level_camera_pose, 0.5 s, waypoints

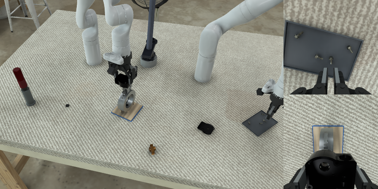R -83 782 897, 0 100 -1, -87 0 50, 68. L 603 928 803, 0 100 0, 66 0 75, 9. Camera 989, 0 70 71, 100 0 0
R479696474500600499413500550068 L651732451500600500566500575009

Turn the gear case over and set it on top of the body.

R480697474500600499413500550059
